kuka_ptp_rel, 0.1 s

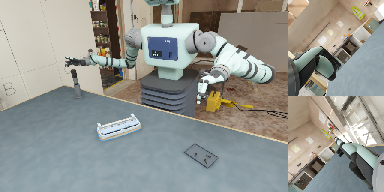R joints -25 27 47 120 102 -32 53, 345 -531 249, 86 51 -1, 51 -86 0, 0, tips 54 81 67, 19 67 88, 4 71 94. L joints 12 66 6 125 55 -55 48, 521 338 273, 56 -9 -82, -81 14 -57, 0, tips 17 -37 68, 15 -40 104, 5 -37 62. Torso joints 230. Base. Camera 1032 457 549, -75 -49 -44, -52 85 -4

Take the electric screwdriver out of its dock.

R: PTP_REL {A1 0.67, A2 -1.25, A3 -0.41, A4 -0.97, A5 1.36, A6 -0.57, A7 -2.74}
